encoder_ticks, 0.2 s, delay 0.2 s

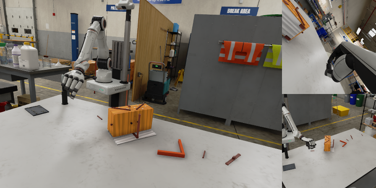R joints -25 17 126 -16 -36 3, 623 334 165, 54 14 -83, 46 78 43, 0, tips 24 56 154, 26 77 156, 9 62 101, -14 57 90, -30 57 81. Torso joints 478. Base. Camera 1132 1136 503, -80 -52 -30, -56 82 10
1758,2240,3483,1868,1635,2077,0,24,56,154,26,77,156,9,62,101,-14,57,90,-30,57,81,478,0,0,2048

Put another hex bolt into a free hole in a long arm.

1742,2253,3428,1622,1607,2180,0,24,57,154,26,77,156,9,62,101,-14,57,91,-30,57,81,478,0,0,2048
